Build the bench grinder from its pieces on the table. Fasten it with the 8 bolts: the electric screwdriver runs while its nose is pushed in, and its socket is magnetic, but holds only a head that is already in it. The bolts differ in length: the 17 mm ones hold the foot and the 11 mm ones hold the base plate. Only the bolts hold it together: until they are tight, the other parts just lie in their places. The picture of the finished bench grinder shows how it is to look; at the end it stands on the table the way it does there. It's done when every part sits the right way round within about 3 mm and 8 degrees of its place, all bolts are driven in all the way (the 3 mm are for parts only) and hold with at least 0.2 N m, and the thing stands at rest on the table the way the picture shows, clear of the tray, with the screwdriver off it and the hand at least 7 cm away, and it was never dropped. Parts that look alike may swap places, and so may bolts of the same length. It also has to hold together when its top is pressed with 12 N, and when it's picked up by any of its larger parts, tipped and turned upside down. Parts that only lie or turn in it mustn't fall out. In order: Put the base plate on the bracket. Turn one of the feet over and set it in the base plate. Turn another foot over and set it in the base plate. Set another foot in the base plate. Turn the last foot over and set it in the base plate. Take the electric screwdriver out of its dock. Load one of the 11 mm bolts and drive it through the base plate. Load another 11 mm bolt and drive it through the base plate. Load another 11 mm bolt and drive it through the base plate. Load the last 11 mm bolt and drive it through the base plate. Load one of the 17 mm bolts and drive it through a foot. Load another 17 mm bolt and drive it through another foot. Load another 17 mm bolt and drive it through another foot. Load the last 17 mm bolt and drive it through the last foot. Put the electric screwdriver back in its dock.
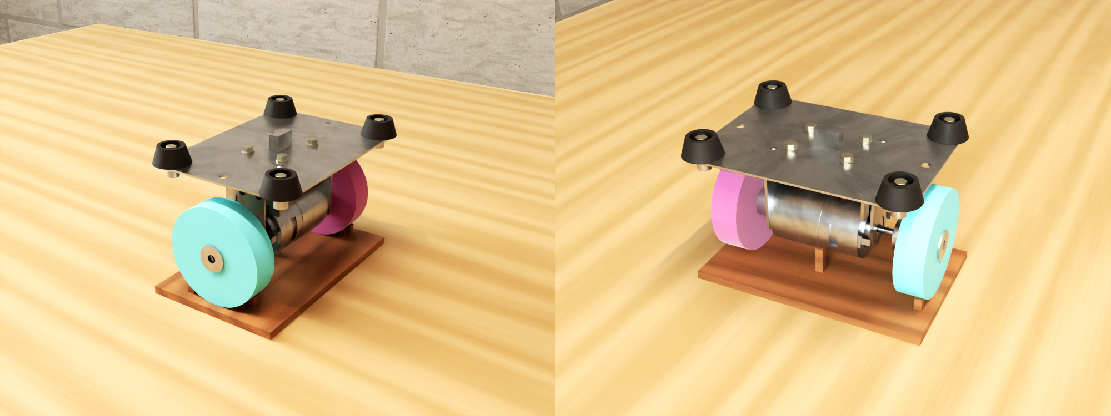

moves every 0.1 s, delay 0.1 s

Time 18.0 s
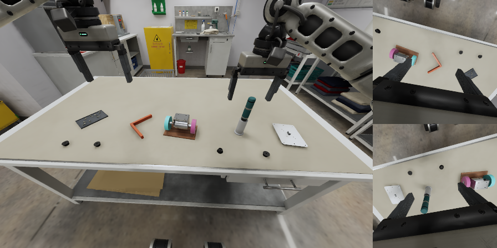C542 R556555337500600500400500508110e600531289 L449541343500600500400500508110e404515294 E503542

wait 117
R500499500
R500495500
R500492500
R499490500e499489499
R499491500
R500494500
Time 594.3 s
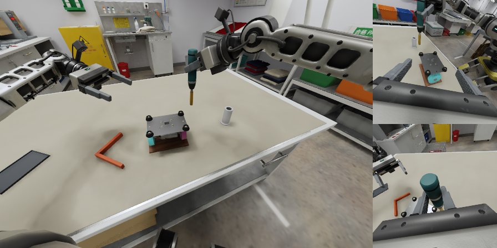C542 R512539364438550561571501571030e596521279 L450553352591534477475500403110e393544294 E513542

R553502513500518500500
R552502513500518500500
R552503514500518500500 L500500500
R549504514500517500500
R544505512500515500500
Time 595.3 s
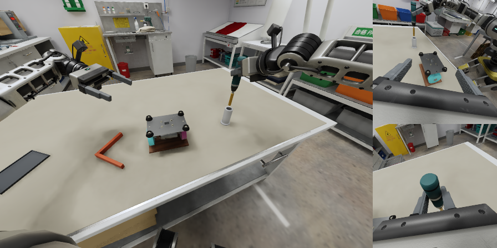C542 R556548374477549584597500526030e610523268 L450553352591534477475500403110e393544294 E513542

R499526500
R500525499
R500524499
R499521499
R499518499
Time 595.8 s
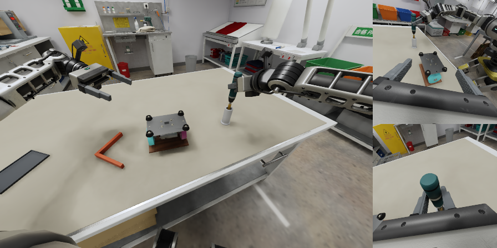C542 R556562374477549584597500526030e611530269 L450553352591534477475500403110e393544294 E513542

R500513499e499505501
R500510499 Le500496500
R500508500
R500506500
R500508500
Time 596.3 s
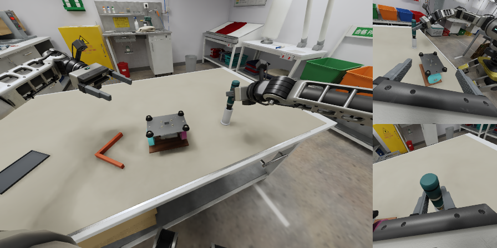C542 R556570374477548585597500526030e610534269 L450553352591534477475500403110e393544294 E513542

R500504501
R500502500
R500502500
R500502500
hold
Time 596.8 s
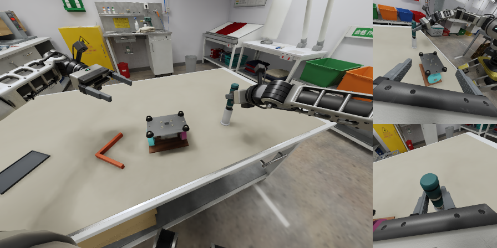C542 R556572374478549584597500526030e610535270 L450553352591534477475500403110e393544294 E513542

R500501500
hold
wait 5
R499501500500500500527
hold
hold
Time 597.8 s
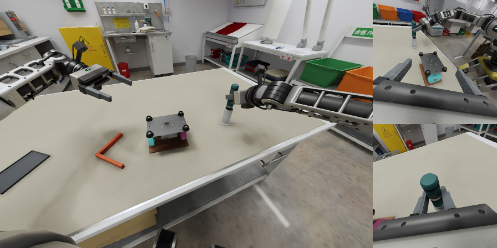C542 R556573374478549584597500526035e611535270 L450553352591534477475500403110e393544294 E513542

hold
R501499500500500500503
hold
R502497496500500500504
R504492488
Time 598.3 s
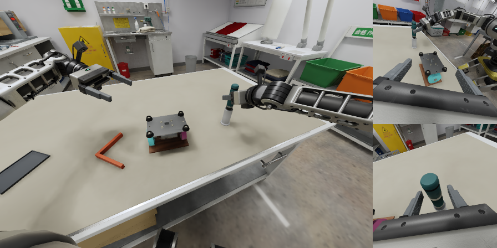C542 R556573374478549584597500526060e611535269 L450553352591534477475500403110e393544294 E513542

R506485480500500500507
R507482474
R508480471500500500506
R509479470
R508480472500500500503
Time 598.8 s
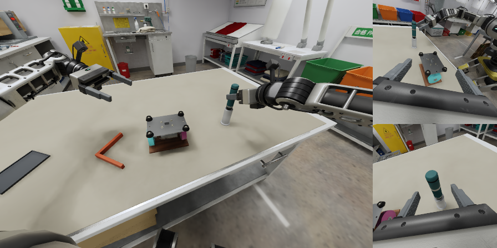C542 R559565363478549585597500526077e618532261 L450553352591534477475500403110e393544294 E513542

R507485478
R505491486
R502496494
hold
hold
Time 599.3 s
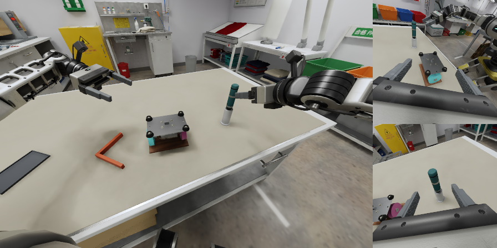C542 R562558353478548585597500525080e623530253 L450553352591534477475500403110e393544294 E513542

hold
hold
hold
hold
hold
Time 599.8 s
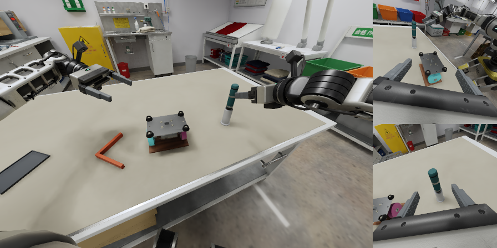C542 R562558353478549585597500525080e623530253 L450553352591534477475500403110e393544294 E513542

hold
hold
hold
hold
hold
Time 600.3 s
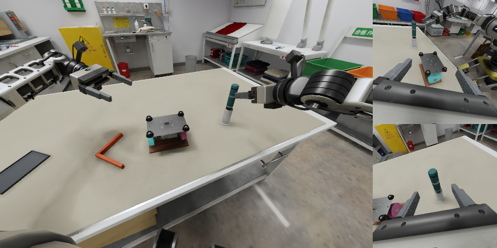C542 R562558353478549585597500525080e623530253 L450553352591534477475500403110e393544294 E513542

done
